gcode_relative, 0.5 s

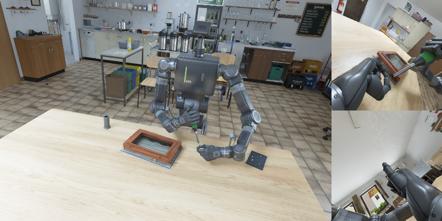R 331 76 264, -44 83 34, 82 22 53, 0, tips 65 95 80, 22 44 74, 6 40 71, -12 38 70, -28 40 72. L 415 100 73, -61 -74 -29, -77 63 0, 0, tips 18 -41 105, 19 -54 107, 7 -45 63, -10 -43 56, -22 -42 51. Base. Camera 1392 79 779, -87 -17 -45, -23 97 7

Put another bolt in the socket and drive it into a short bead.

T1 G91 G1 X-0.1 Y0.5 Z-0.5
T2 G91 G1 X-7.2 Y-4.3 Z6.3 A0.4 B-1.6 C5.5 S0.2
